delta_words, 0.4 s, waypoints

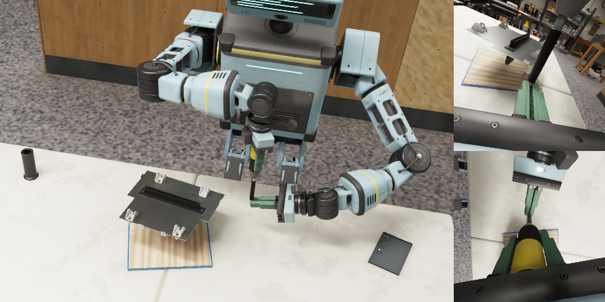R 152 1002 1274, 1 100 1, 25 1 -97, 35. L 164 1153 1276, -96 21 19, 16 -15 98, 3. Base. Camera 1291, 4 60 80, 100 -7 0

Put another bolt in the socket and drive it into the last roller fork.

R tipnear 1 cw 31 tipleft 1 close 10 L up 2 tipnear 3 tipleft 2 close 3 B500500500
